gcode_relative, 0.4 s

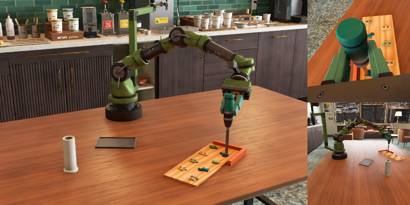R 516 -309 178, -14 -83 -55, -98 17 0, 33. Camera 664 -1599 605, -29 91 -30, 95 31 0

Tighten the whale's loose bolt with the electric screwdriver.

G91 G1 X0.0 Y-0.1 Z-1.0 A0.0 B0.0 C0.0 S0.0
